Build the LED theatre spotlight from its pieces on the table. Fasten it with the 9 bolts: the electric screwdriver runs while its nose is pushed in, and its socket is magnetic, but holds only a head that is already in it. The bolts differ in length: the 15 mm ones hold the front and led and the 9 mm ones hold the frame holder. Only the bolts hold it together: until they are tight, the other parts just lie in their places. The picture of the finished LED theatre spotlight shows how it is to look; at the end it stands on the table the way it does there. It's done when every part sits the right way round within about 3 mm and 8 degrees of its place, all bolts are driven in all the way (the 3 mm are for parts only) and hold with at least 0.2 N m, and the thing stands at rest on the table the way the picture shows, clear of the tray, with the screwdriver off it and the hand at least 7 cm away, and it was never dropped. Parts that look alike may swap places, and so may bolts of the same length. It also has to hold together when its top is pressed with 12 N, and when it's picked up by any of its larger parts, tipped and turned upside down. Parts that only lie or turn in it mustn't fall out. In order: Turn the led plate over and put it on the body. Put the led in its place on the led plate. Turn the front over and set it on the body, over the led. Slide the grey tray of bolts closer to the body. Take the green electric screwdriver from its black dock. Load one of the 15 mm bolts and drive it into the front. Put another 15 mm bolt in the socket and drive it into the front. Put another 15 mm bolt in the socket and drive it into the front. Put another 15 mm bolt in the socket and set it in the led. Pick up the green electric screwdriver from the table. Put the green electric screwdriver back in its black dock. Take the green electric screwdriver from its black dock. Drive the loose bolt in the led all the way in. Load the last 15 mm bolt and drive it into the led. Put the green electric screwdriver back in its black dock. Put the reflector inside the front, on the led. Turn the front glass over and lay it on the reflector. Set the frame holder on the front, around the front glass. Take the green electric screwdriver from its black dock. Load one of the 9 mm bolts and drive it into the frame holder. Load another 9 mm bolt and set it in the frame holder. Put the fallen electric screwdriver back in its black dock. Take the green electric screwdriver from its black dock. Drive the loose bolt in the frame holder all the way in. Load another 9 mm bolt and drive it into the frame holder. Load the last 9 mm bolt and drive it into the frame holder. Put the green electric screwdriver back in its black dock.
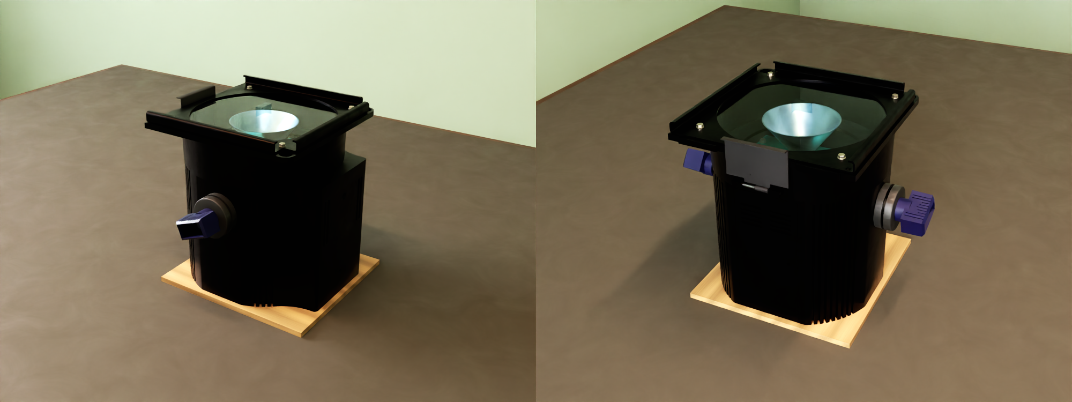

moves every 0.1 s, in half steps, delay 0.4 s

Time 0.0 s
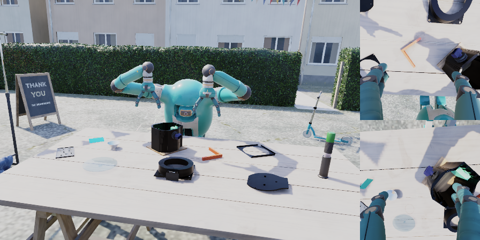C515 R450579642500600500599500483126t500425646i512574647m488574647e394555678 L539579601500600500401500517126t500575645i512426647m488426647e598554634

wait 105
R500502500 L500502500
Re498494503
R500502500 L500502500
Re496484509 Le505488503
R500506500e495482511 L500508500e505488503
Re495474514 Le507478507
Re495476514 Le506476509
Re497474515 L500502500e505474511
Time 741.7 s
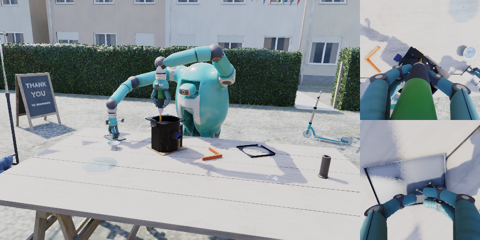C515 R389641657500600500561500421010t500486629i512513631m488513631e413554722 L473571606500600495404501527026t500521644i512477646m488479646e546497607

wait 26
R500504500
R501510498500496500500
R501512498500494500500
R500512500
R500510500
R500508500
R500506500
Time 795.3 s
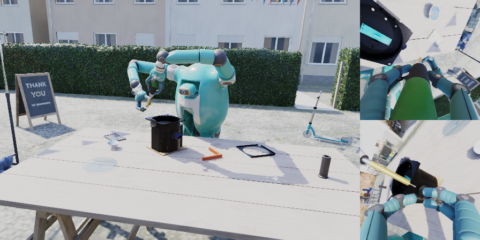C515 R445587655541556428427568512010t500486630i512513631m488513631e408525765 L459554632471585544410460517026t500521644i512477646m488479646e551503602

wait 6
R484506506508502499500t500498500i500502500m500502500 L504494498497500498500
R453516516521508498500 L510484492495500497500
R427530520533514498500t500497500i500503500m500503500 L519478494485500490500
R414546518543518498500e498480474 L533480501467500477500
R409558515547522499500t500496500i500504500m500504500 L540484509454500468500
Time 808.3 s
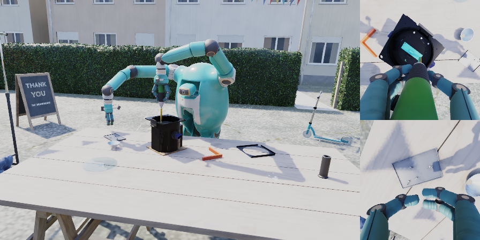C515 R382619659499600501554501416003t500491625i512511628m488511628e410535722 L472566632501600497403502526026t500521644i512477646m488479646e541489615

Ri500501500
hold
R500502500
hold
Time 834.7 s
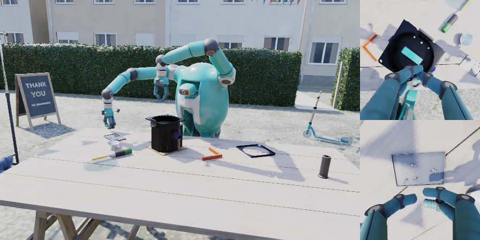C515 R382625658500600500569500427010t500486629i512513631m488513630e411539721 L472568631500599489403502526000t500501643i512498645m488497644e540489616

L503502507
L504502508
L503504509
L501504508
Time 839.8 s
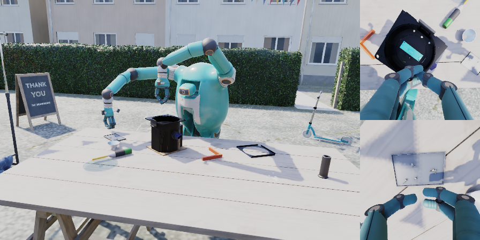C515 R382625658500600500569500427010t500486629i512513631m488513630e411539721 L473572635500599489403502526000t500501643i512498645m488497644e539488617

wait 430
R500498503500498500500 L502502497499496502500t500485491i500513493m500511495
R504488512500492500500e494482513 L510504482500484503500t500500497i500499498m500497499
R508474523500482500500 L521508463502468504500t500519502i500479501m500478502
R514450539500468500500 L536516435502446504500t500532503i500466501m500471502
R518432551500458500500 L547522416503428507500t500535503i500469502
R519424557500454500500 L551524406503420509500i500479501m500480501
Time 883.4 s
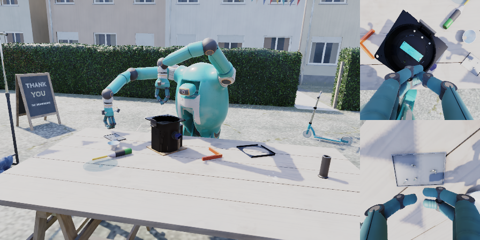C515 R383624658500600501570500428010t500486629i512513631m488513630e411539721 L473573635499599489403502523000t500501643i512498645m488497645e539488617

R520426558501452498500 L551524406504418508500i500490500
R519424557501450498500e501450569 L549526405504418505500m500493500e548508477
R520424558501450498500 L547526404503418507500
R522424559501450498500 L549524405501418506500
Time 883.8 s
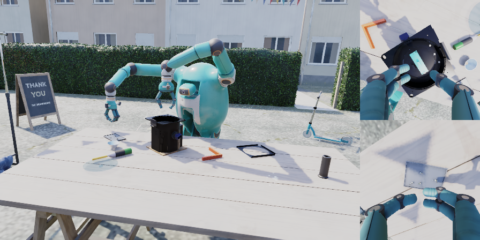C515 R386613667499600500586501448010t500486629i512513631m488513630e408530732 L481576620499600491402497479047t500533646i512468647m488470647e547489612

R522424559501452498500 L551526406504418505500
R523426562501452498500 L550528408504418505500
R523428562502452497500 L550534411502418504500
R520428558501452498500 L546548417502418504500e522538479
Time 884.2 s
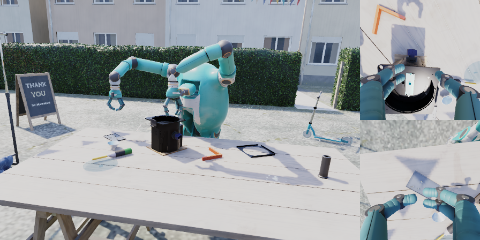C515 R390596680499600500599501484010t500486629i512513631m488513630e408519748 L492582599499600493433494426061t500540645i512461647m488461647e559491606

R518434551501458498500 L541562424503418502500
R514452536501470498500 L538572429502418501500e504556476
R508472520501482498500 L534578431502418501500
R503488507501492498500 L535584432502418501500
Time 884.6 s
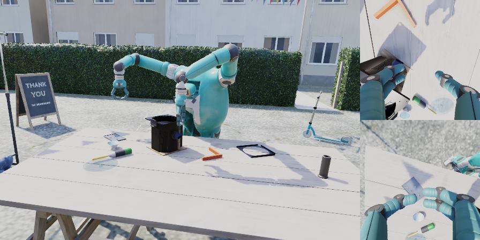C515 R395580694500600500598500520010t500486629i512513631m488513630e411513764 L503589579499600496490496401062t500540645i512461647m488461647e566496601

L534584434502418501500
R498500499500500500500 L534582434502418501500
L532574440502426501500
L524554456500446500500
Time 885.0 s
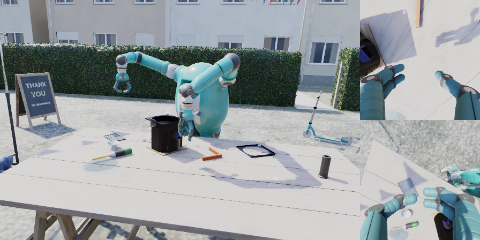C515 R398571700501600500592499540010t500486629i512513631m488513630e414510773 L511605563500600498550498413062t500540645i512461647m488461647e568508596

L514534473499466502500
R499500502 L506514487499484502500
hold
hold
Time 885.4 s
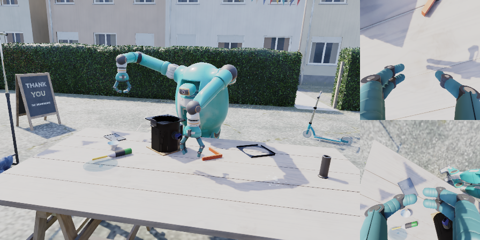C515 R398570700501600500592499540010t500486629i512513631m488513630e414510773 L518622550500600501589500455062t500540645i512461647m488461647e564522593

hold
hold
hold
hold
hold
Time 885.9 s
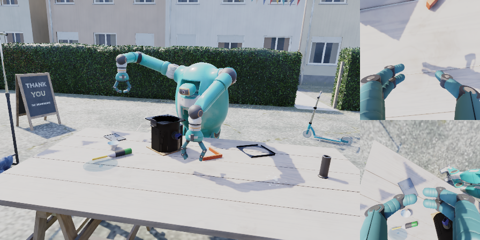C515 R397570701501600500592499540010t500486629i512513631m488513630e414509773 L519625547500600500593500464062t500540645i512461647m488461647e564527593

hold
B500499497
B502496486
B504493472
B505489458
B506485446
B507482436
B507481430
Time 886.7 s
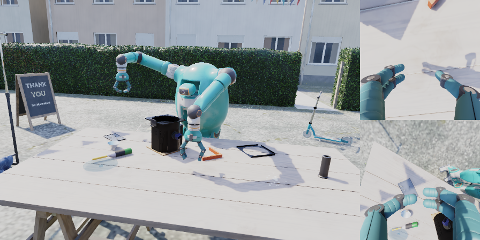C515 R397570703501600500592499538010t500486629i512513631m488513630e414510775 L517625548499600500593501463062t500540645i512461647m488461647e561527593

B507480428
B507480429
L500500500 B507481432
B507484439
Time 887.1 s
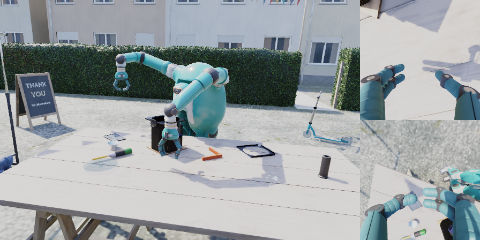C515 R390570727501600500597499523010t500486629i512513631m488513630e419510795 L484625555500600501586501449062t500540645i512461647m488461647e536527592

B506487448
B504490460
B503493474
B501497489
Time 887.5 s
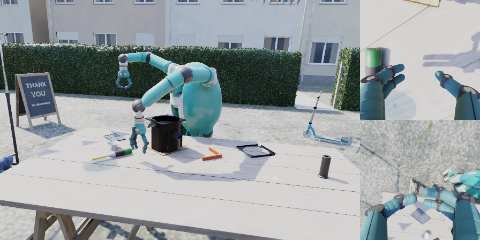C515 R388571761501600500600499502010t500486629i512513631m488513630e431510822 L443625573500600500573500431062t500540645i512461647m488461647e501527599

hold
hold
hold
hold
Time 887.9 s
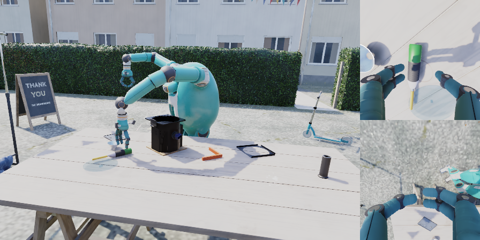C515 R390571781501600500599499489010t500486629i512513631m488513630e441510836 L421625588500600500564500423062t500540645i512461647m488461647e481527606

hold
hold
hold
hold
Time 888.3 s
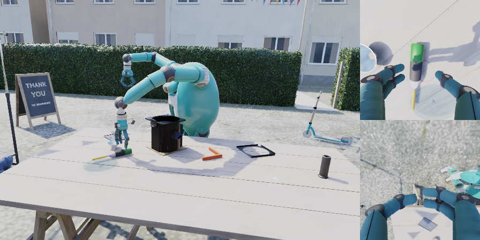C515 R390570781501600500599499489010t500486629i512513631m488513630e441510836 L421625588500600500563500423062t500540645i512461647m488461647e481527606

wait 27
L499500502
L491498506499502502500
L485506511500506500500
L489520509
L498526503
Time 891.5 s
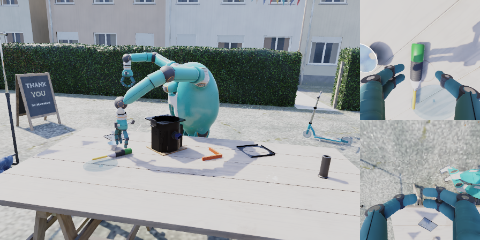C515 R390570782501600500599499489010t500486629i512513631m488513630e441510836 L420625588500600500563500423062t500540645i512461647m488461647e481527606

L500516500
hold
hold
hold
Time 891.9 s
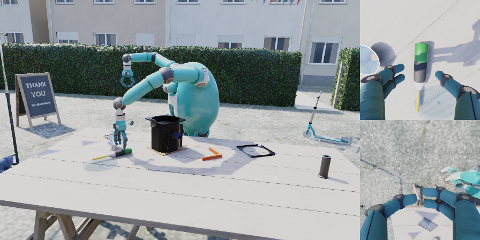C515 R390571782501600500599499489010t500486629i512513631m488513630e441510836 L418628590500600500561500421062t500540645i512461647m488461647e479529607

hold
hold
hold
hold
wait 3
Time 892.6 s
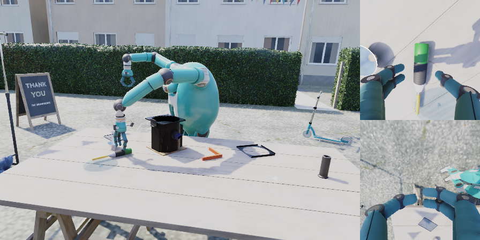C515 R390570782501600500599499489010t500486629i512513631m488513630e441510836 L418629590500600500561500421062t500540645i512461647m488461647e479530608

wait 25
L500502500
L498508499
L498518499500502500500
L501524498
L501528498
L500528500
L500526500
L500522500
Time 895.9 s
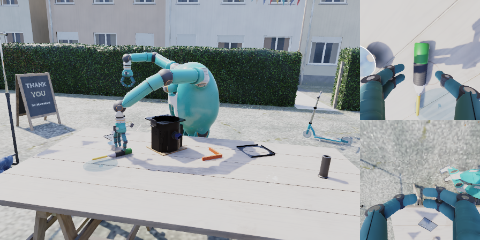C515 R390570782501600500599499489010t500486629i512513631m488513630e441510836 L418631590500600500561500421062t500540645i512461647m488461647e479532608

L500520500
L500512500
hold
hold
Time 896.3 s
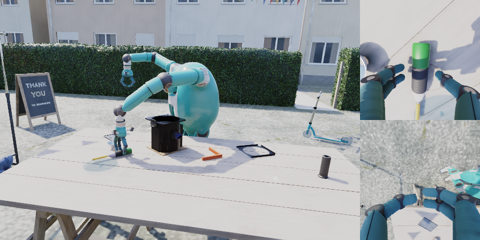C515 R390570782501600500599499489010t500486629i512513631m488513630e441510836 L418637589500600500561500420062t500540645i512461647m488461647e478537609

Lt500495500i500508500m500505500
Li500510500
Lt500495500i500505500m500505500
Lt500495500i500505500m500505500
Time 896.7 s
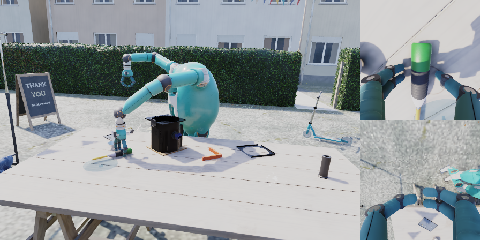C515 R390570782501600500599499489010t500486629i512513631m488513630e441510836 L418639590500600500561500420062t500540645i512461647m488461647e477539609

Lt500495500m500505500
Lt500497499i500503499m500503499
Lt500491498i500508498m500508498
Lt500486496i500512497m500512497
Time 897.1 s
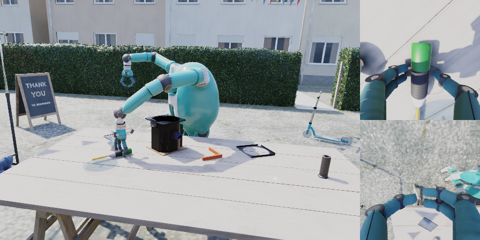C515 R390570782501600500599499489010t500486629i512513631m488513630e441510836 L418639589500600500561500420051t500535646i512468647m488466647e477539609

Lt500485496i500513497m500512497
Lt500481494i500516496m500515497
L500500500t500481494i500516496m500513497
Lt500480493i500517495m500515496
Lt500479493i500518495
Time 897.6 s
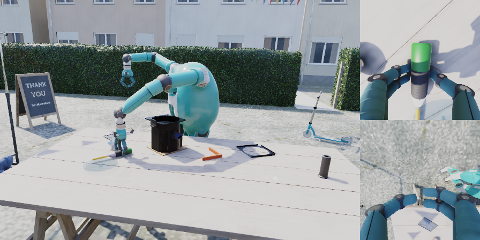C515 R390570782501600500599499489010t500486629i512513631m488513630e441510836 L418639589500600500561500420033t500525644i512476645m488475645e477539609

hold
hold
Li500518494
hold
hold
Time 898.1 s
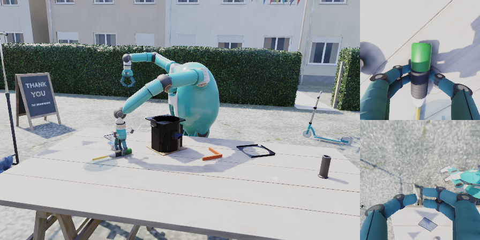C515 R390570782501600500599499489010t500486629i512513631m488513630e441509836 L418639589500600500561500421029t500524644i512477646m488477645e477539609

hold
hold
hold
Lt500479492
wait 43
Lm500514496
hold
hold
Li500519494
hold
hold
L500500500
L500486500
L500468500
L497444500m500515496
L500428500
L500424500
L500426500m500515495
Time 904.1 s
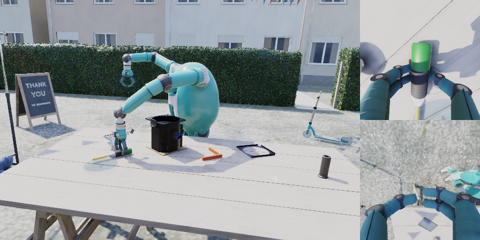C515 R390571782501600500599499489010t500486629i512513631m488513630e441510836 L418638590500600501561500420029t500524644i512477646m488477646e477538609

L502428501
L502428501
L501428498e521464490
L500428497
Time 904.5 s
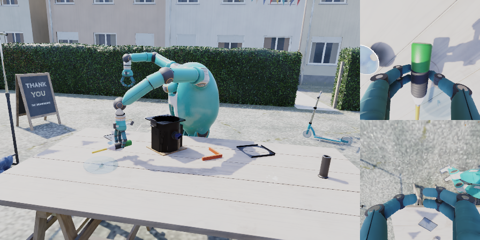C515 R390570782501600500599499489010t500486629i512513631m488513630e441509836 L418625589500600500561500420029t500524644i512477646m488477646e480528607

L500428497
L498426499499502502500
L503426500501512506500
L504424498501526513500
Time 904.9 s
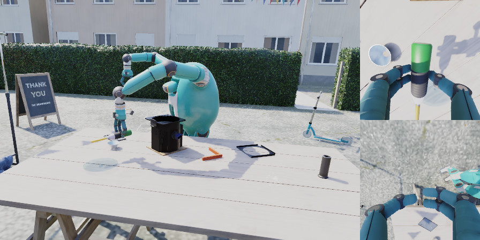C515 R390570782501600500599499489010t500486629i512513631m488513630e441510836 L418609590500600500561500420029t500524644i512477646m488477646e484518605

L504418498499554529500
L504410501498584545500
L507408500493594551500
L507410497488592555500
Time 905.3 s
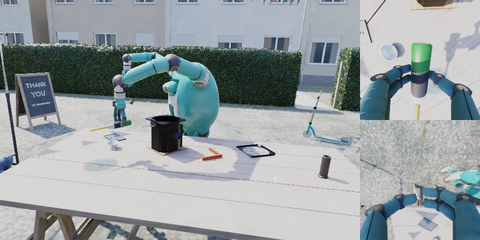C515 R390570782501600500599499489010t500486629i512513631m488513630e441510836 L418593589498600501558502418029t500524644i512477646m488477646e489510604

L505412496483586556500
L506412499477578557500
L504412501469570559500
L504414498464562558500
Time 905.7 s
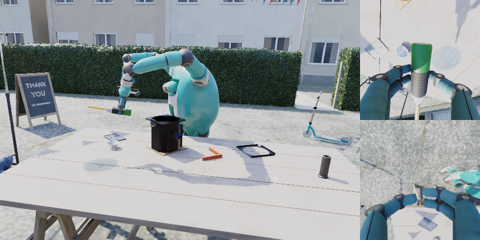C515 R390570782501600500599499489010t500486629i512513631m488513630e441510836 L419575589471595507505508400029t500524644i512477646m488477646e508504596

L500428486458554554500
L497450473452544552500
L490482454447534548500
L490510434443526543500t500480492
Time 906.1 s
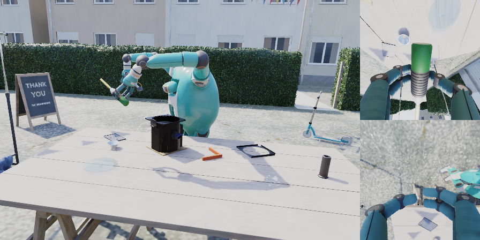C515 R390571782501600500599499489010t500486629i512513631m488513630e441510836 L419558589443581517454486412029t500524644i512477646m488477646e528506591

L486526422435520538500
L484528421427512535500m500516494
L484530421421506530500
L486532422415498521500
